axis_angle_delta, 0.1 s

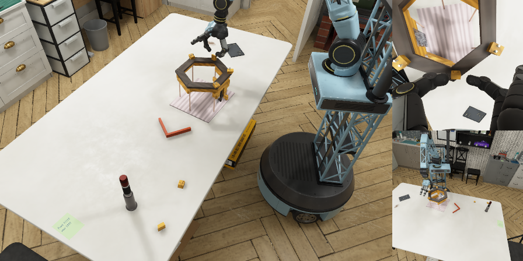R 675 -110 233, 13 8 -99, 80 -60 5, 36, tips 0 -31 158, 30 125 157, 0 28 160, -30 124 157. Base. Camera 581 1306 1154, 9 -67 -73, -99 -13 0

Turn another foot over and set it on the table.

position: -0.2 0.0 0.0; rotation: -0.81 0.59 0.00 7.6; gripper: 3.6; thumb: 0.0 0.1 0.0; index: 0.0 0.0 0.0; middle: 0.0 0.0 0.0; ring: 0.0 0.0 0.0
base: 0.0 0.0 0.0
